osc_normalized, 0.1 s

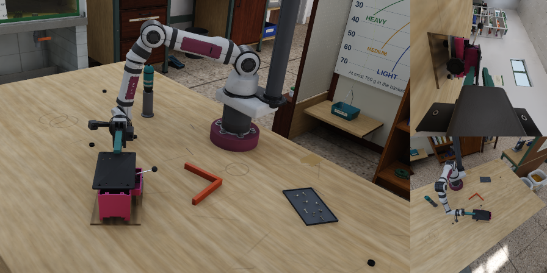R 463 -19 97, 59 81 0, 0 0 100, 18. Camera 973 785 699, -63 -60 -49, -72 68 9

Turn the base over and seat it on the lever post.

[0.000, 0.000, 0.000, 0.000, 0.000, 0.000, 1.00]
